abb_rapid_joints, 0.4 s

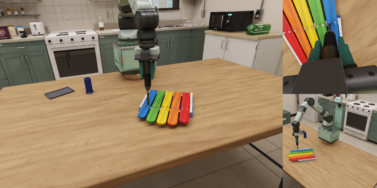R joints 20 43 19 98 -20 42 43, 503 -92 179, 0 0 -100, -57 -83 0, 34. Camera 1168 -337 431, -86 28 -43, 32 95 -4
MoveAbsJ [20.3,43.3,18.9,98.4,-19.7,41.8,43.0], vmax, fine, tool0;
g_MoveTo 34.1;

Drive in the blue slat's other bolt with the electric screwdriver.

MoveAbsJ [19.3,43.2,19.0,96.8,-19.2,43.6,43.5], vmax, fine, tool0;
g_MoveTo 24.2;
